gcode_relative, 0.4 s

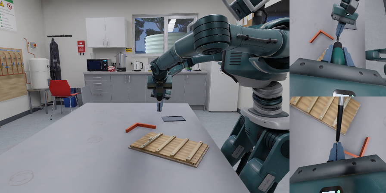R 451 -151 125, 8 50 -86, 96 21 21, 2. L 450 -23 236, 0 -71 -71, -100 0 0, 30. Base. Camera 451 899 404, 8 -98 -19, -100 -8 -1

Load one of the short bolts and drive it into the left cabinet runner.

T1 G91 G1 X0.0 Y0.0 Z0.0 A0.0 B0.0 C0.0 S0.1
T2 G91 G1 X-1.6 Y-2.9 Z-1.8 A0.0 B0.0 C0.0 S0.0
